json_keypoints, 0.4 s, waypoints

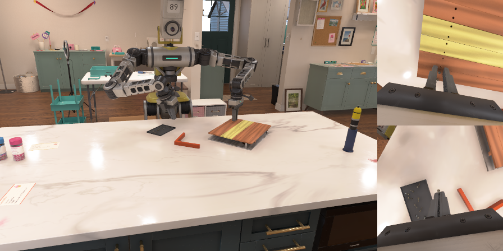R 393 -43 95, -15 36 -92, 77 63 12, 2. L 367 329 55, 0 0 -100, 69 -73 1, 15. Base. Camera 1789 -300 559, -91 22 -34, 23 97 2
{"right": {"points": [411.0, -85.9, 205.2, 384.9, -50.0, 93.2, 401.6, -36.4, 95.8]}, "left": {"points": [366.7, 329.4, 175.1, 379.3, 316.1, 55.2, 355.3, 341.7, 55.0]}, "base": [0.0, 0.0, 0.000]}

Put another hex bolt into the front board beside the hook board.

{"right": {"points": [415.1, -30.6, 171.7, 371.4, 51.9, 95.6, 388.9, 61.2, 98.2]}, "left": {"points": [366.3, 323.0, 194.4, 378.7, 309.6, 74.5, 355.2, 335.5, 74.3]}}
